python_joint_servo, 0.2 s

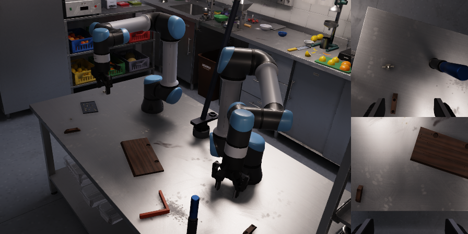R joints 11 2 87 89 90 11, 528 -188 1117, 0 0 -100, 0 100 0, 85. L joints -46 -5 104 105 87 -30, 494 654 1057, 11 3 -99, 27 -96 0, 62. Camera 1267 1269 1892, -56 -67 -50, -79 62 5
right.servo_j([0.200, 0.031, 1.516, 1.548, 1.570, 0.200])
right.gripper.move(0.085)
left.servo_j([-0.802, -0.094, 1.821, 1.831, 1.515, -0.524])
left.gripper.move(0.062)

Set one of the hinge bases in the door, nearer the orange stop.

right.servo_j([0.201, 0.032, 1.515, 1.547, 1.571, 0.201])
left.servo_j([-0.835, -0.055, 1.916, 1.975, 1.512, -0.548])
